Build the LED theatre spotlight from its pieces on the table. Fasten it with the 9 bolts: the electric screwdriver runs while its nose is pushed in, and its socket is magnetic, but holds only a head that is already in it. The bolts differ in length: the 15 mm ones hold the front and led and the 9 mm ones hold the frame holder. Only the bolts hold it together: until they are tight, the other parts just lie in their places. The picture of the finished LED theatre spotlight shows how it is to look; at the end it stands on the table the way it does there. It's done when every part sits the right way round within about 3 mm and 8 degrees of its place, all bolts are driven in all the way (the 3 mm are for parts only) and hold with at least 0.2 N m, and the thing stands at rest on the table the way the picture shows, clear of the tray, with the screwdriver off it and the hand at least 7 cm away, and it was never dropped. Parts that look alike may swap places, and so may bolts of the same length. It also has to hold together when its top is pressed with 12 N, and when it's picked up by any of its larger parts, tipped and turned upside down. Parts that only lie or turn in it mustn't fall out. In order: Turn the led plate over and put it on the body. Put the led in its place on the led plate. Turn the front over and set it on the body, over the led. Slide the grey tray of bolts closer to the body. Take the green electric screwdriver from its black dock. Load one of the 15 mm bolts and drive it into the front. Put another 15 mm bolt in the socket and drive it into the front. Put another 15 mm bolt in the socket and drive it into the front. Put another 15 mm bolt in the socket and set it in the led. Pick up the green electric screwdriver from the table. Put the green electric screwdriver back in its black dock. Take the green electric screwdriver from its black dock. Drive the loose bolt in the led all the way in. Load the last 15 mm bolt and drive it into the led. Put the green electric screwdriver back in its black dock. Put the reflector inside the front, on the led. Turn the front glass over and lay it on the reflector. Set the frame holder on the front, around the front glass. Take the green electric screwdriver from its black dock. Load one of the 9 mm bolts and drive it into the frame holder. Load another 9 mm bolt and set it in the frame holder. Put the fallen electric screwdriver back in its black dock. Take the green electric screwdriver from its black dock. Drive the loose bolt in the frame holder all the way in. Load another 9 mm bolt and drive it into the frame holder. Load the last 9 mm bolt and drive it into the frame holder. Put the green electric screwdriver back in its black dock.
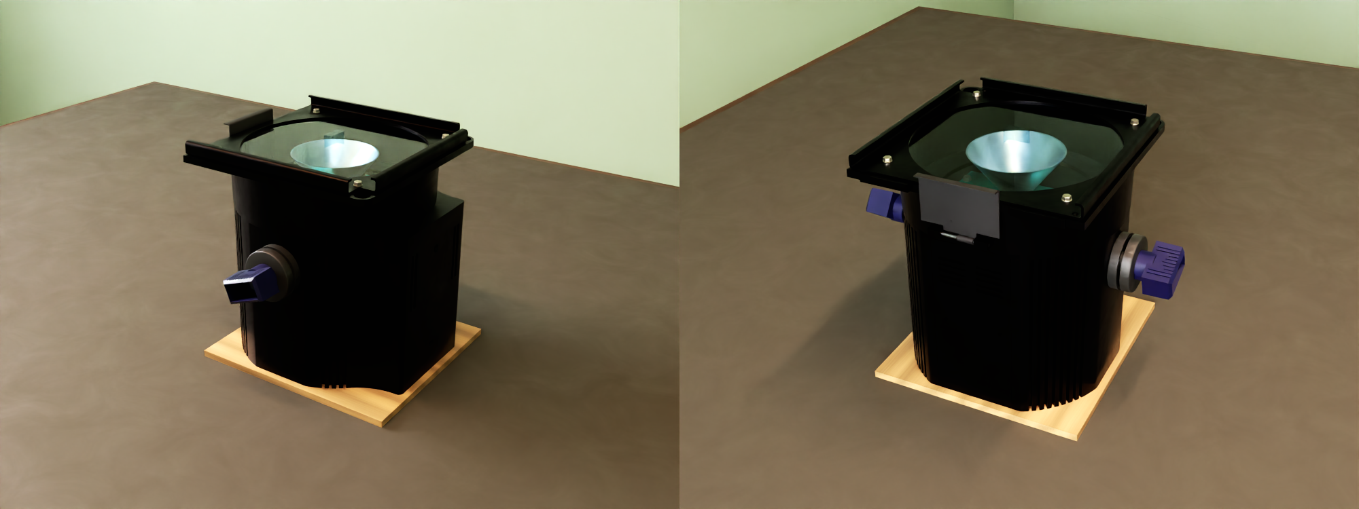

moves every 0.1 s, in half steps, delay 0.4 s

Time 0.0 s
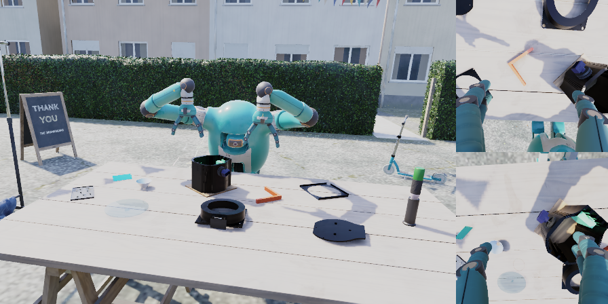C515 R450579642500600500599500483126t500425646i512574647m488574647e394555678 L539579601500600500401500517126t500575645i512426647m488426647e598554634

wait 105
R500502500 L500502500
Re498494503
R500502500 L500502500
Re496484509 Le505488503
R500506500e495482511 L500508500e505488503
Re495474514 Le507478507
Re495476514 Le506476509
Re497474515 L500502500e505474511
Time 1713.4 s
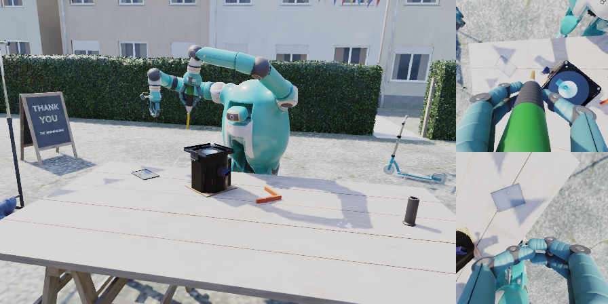C515 R398570701500600500451500587000t500496628i512503629m488504630e410526773 L454540641486597520596518479026t500522644i512478646m488479646e533498613

L555516407489500495500e551504469
L555516404487500494500
L554518406487500494500
L552522412489500492500e542508478
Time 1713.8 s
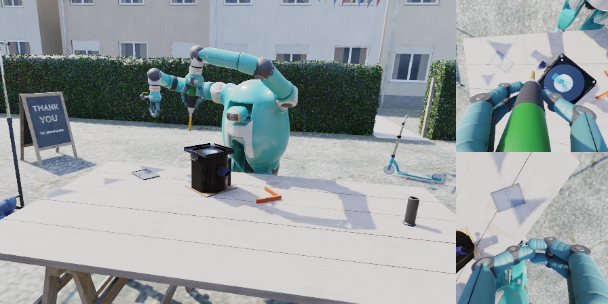C515 R398570701500600500451500587000t500496628i512503629m488504630e410526773 L458542633488598516596516478026t500522644i512478646m488479646e537498610

L546524420489500495500
L537528436491500496500
L521532463
L505528489
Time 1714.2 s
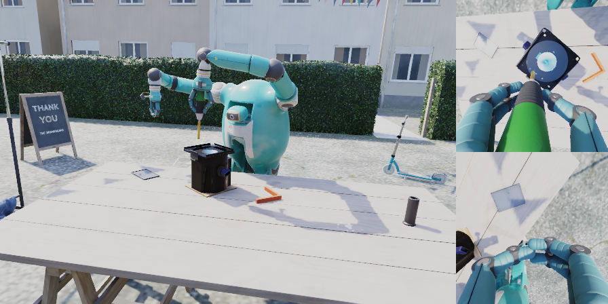C515 R398569701500600500451500587000t500496628i512503629m488504630e410526773 L470546612492599507597510477026t500522644i512478646m488479646e548500603

L500516500498500499500
hold
hold
hold
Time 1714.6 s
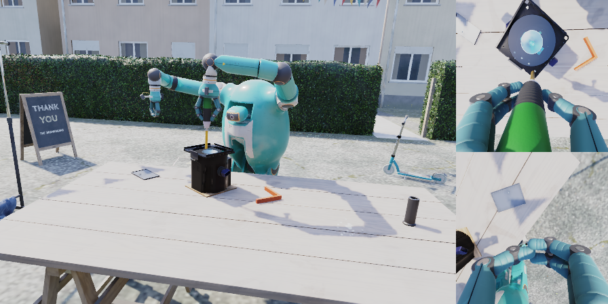C515 R398569701500600500451500587000t500496628i512503629m488504630e410526773 L478553598495600501597505476026t500522644i512478646m488479646e555503599

hold
hold
hold
hold
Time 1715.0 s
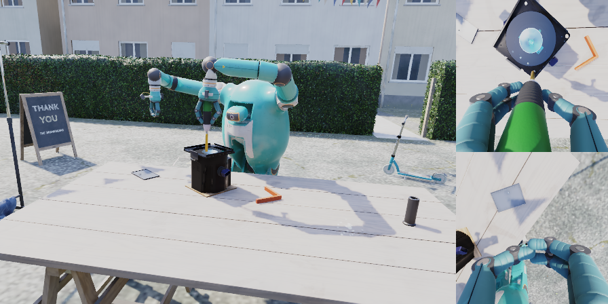C515 R398569701500600500451500587000t500496628i512503629m488504630e410526773 L478555598495600500597505476026t500522644i512478646m488479646e555504599

hold
hold
hold
hold
hold
hold
hold
hold
hold
hold
hold
hold
hold
hold
hold
hold
hold
hold
hold
hold
hold
hold
hold
hold
hold
hold
hold
hold
hold
hold
hold
hold
hold
hold
hold
hold
hold
hold
hold
hold
Lt500480492
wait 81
L502500501
L502502501
L504504501
L504506501
L504506501
hold
hold
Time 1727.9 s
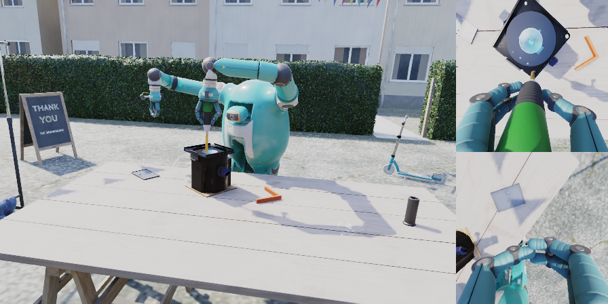C515 R398570701500600500451500587000t500496628i512503629m488504630e410526773 L478556598495600500597505476026t500522644i512478646m488479646e555504599

hold
hold
hold
hold
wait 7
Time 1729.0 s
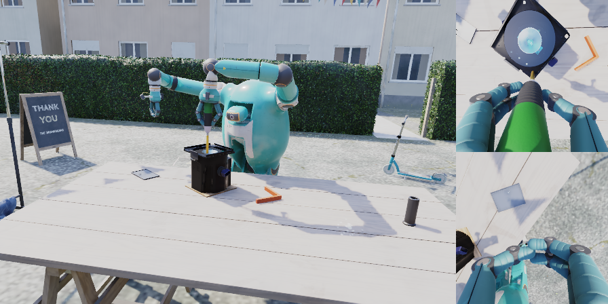C515 R398570701500600500451500587000t500496628i512503629m488504630e410526773 L479557598495600500597505476026t500522644i512478646m488479646e556505598

hold
hold
hold
hold
hold
hold
hold
hold
hold
hold
hold
hold
hold
Lm500515494
hold
hold
hold
hold
hold
hold
hold
hold
hold
hold
hold
hold
hold
hold
hold
hold
hold
hold
hold
Li500518494
hold
hold
Lm500515495
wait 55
Li500518493
hold
hold
hold
hold
hold
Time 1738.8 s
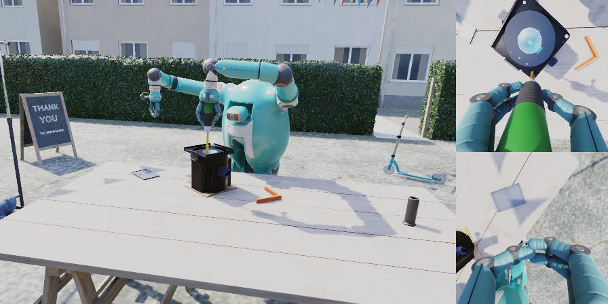C515 R398570701500600500451500587000t500496628i512503629m488504630e410526773 L479557598495600500597505476026t500522644i512478646m488479646e556505598

L500500500
L500502500
L500504500
L500504500
L502504501
L500502503
L499502502
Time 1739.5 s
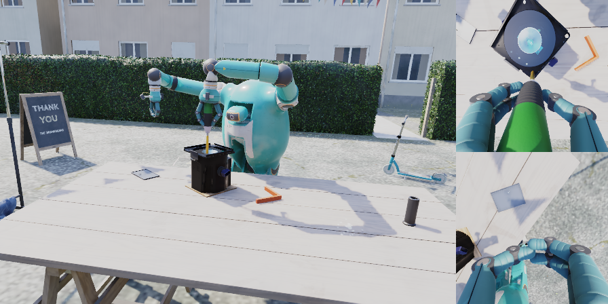C515 R398570701500600500451500587000t500496628i512503629m488504630e410526773 L479557598495600500597505476026t500522644i512478646m488479646e556505598

L500504500
L500506500e503496500
hold
hold
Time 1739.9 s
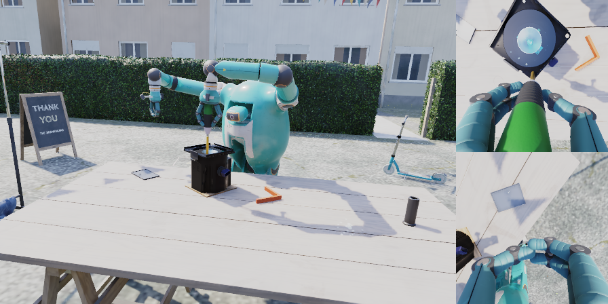C515 R398569701500600500451500587000t500496628i512503629m488504630e410526773 L479558598495600500597505476026t500522644i512478646m488479646e556506598

hold
hold
hold
hold
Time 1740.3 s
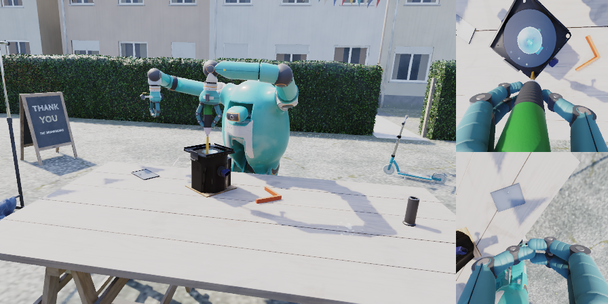C515 R398570701500600500451500587000t500496628i512503629m488504630e410526773 L479559599495600500597505476026t500522644i512478646m488479646e556505598

hold
hold
hold
hold
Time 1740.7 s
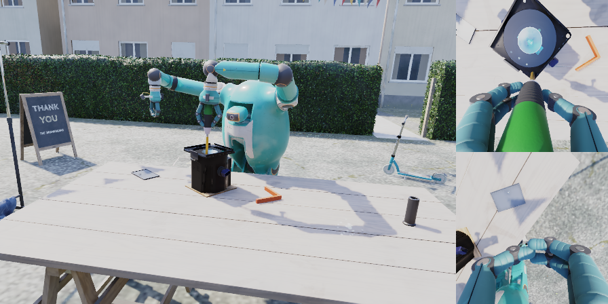C515 R398570701500600500451500587000t500496628i512503629m488504630e410526773 L479559599495600500597505476026t500522644i512478646m488479646e556505598

hold
hold
hold
hold
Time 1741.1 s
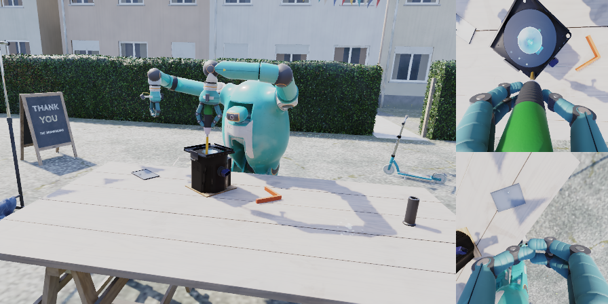C515 R398570701500600500451500587000t500496628i512503629m488504630e410526773 L479559599495600500597505476026t500522644i512478646m488479646e556505598

Li500517494
hold
hold
hold
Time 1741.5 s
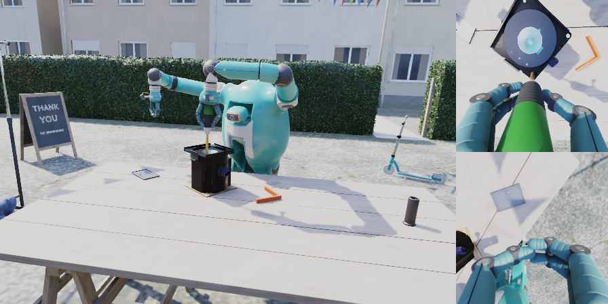C515 R398570701500600500451500587000t500496628i512503629m488504630e410526773 L479559599495600500597505476026t500522644i512478646m488479646e556505598

hold
hold
hold
hold
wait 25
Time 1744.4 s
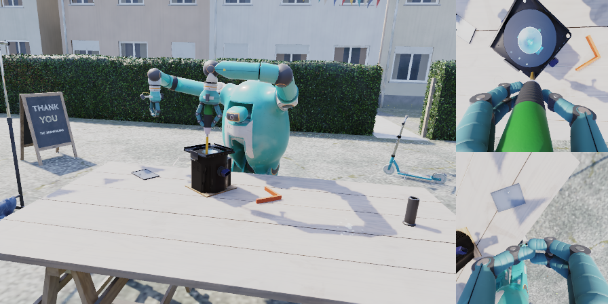C515 R398569701500600500451500587000t500496628i512503629m488504630e410526773 L479559599495600500597505476026t500522644i512478646m488479646e556505598

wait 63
L500506500
L502506501
L503508500
hold
L502506501
L502506501
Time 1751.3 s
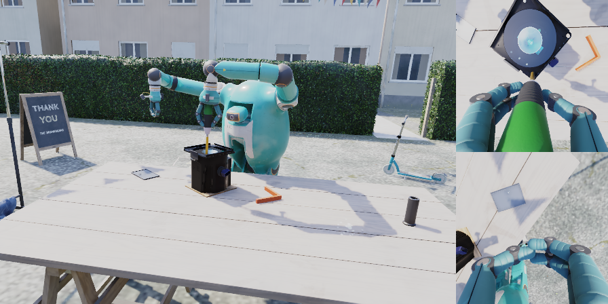C515 R398569701500600500451500587000t500496628i512503629m488504630e410526773 L479559599495600500597505476026t500522644i512478646m488479646e556505598

hold
hold
hold
hold
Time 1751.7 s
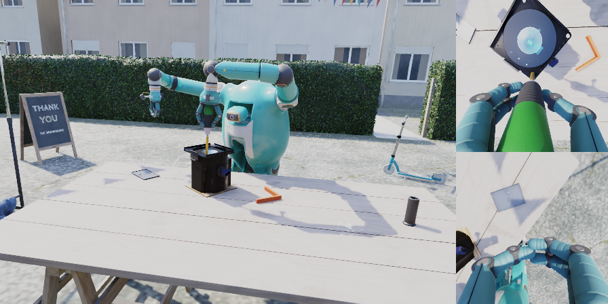C515 R398569701500600500451500587000t500496628i512503629m488504630e410526773 L479559599495600500597505476026t500522644i512478646m488479646e556505598

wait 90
Lm500514495
hold
hold
hold
hold
hold
hold
hold
hold
hold
hold
hold
hold
hold
hold
hold
L500508500
hold
hold
hold
L502508501
L502510501
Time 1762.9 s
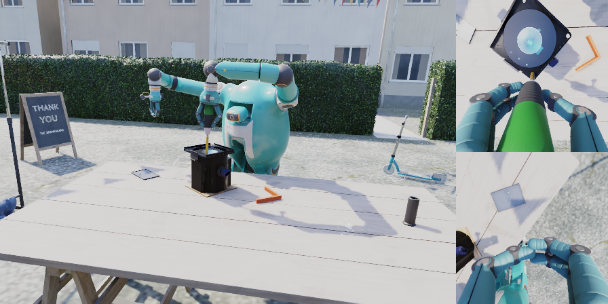C515 R398569701500600500451500587000t500496628i512503629m488504630e410526773 L479559599495600500597505476026t500522644i512478646m488479646e557505598

hold
hold
hold
L501510498
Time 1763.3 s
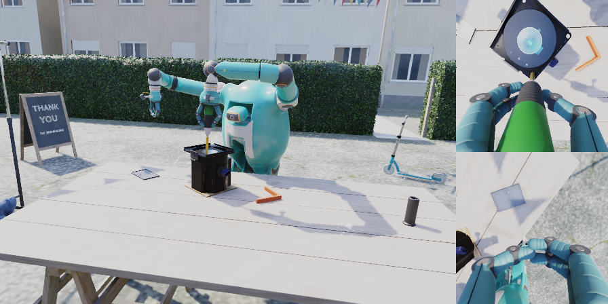C515 R398569701500600500451500587000t500496628i512503629m488504630e410526773 L479559599495600500597505476026t500522644i512478646m488479645e557505598

hold
L500510500
Lm500514496
hold
L501510498
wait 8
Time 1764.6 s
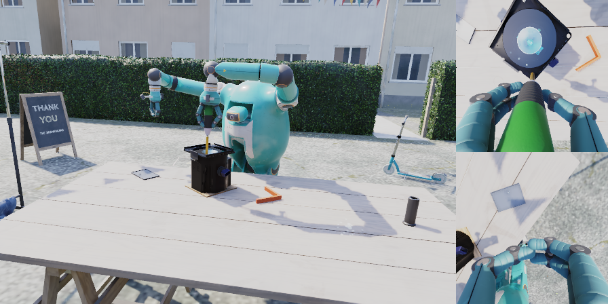C515 R398569701500600500451500587000t500496628i512503629m488504630e410526773 L479560599495600500597505476026t500522644i512478646m488479646e557505598

hold
hold
hold
hold
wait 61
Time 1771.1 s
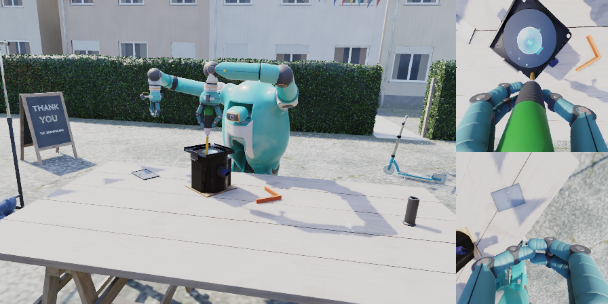C515 R398569701500600500451500587000t500496628i512503629m488504630e410526773 L479559599495600500597505476026t500522644i512478646m488479646e557505598

hold
hold
hold
hold
hold
hold
hold
hold
hold
hold
hold
hold
hold
hold
hold
hold
hold
Lt500479491
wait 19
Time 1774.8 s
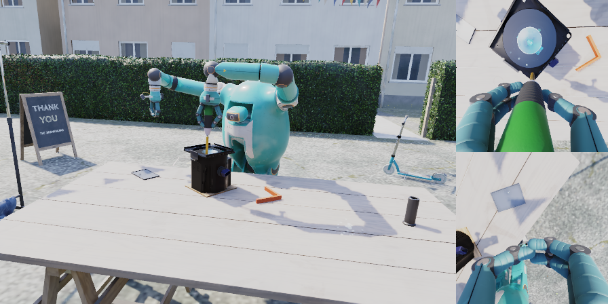C515 R398569701500600500451500587000t500496628i512503629m488504630e410526773 L479560599495600500597505476026t500522644i512478646m488479646e557505598

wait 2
L500508500
L501504498
L501498498
L503494500
L502492501
L502488501m500514496
L500484500
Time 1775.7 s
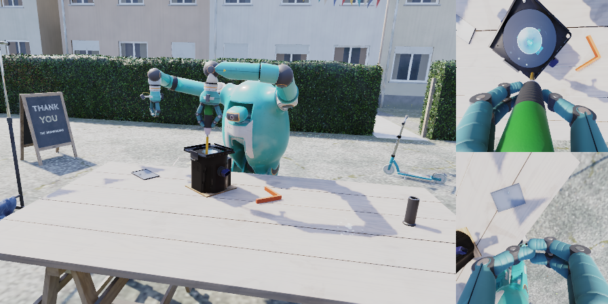C515 R398569701500600500451500587000t500496628i512503629m488504630e410526773 L479559599495600500597505476026t500522644i512478646m488479646e557505598

L500484497
L499488494
L497492493
L497494493
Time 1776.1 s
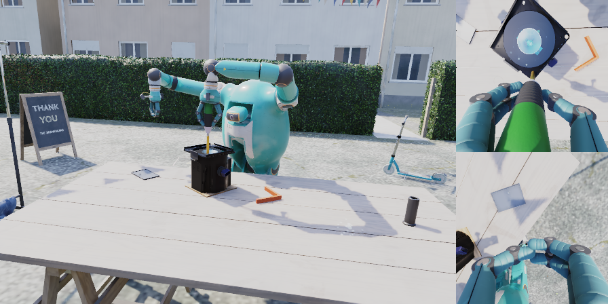C515 R398569701500600500451500587000t500496628i512503629m488504630e410526773 L479557599495600500597505476026t500522644i512478646m488479646e557505598

hold
hold
L500500500
hold
